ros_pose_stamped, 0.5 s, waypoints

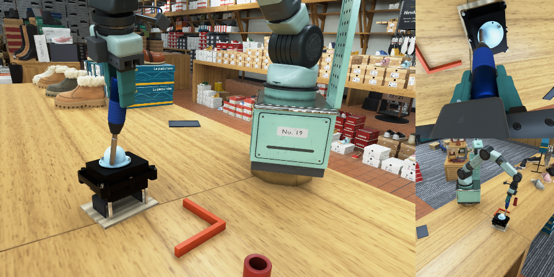R 348 356 282, 11 -27 -96, 82 -52 24, 34. Camera 81 870 389, 17 -93 -32, -98 -19 4
pose: {position: {x: 0.3476, y: 0.3562, z: 0.2819}, orientation: {x: 0.870, y: 0.469, z: -0.015, w: 0.149}}
gripper: {position: 0.0337}

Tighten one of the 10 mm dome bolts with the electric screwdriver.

pose: {position: {x: 0.3468, y: 0.3574, z: 0.2808}, orientation: {x: 0.921, y: 0.367, z: -0.012, w: 0.127}}
gripper: {position: 0.0239}
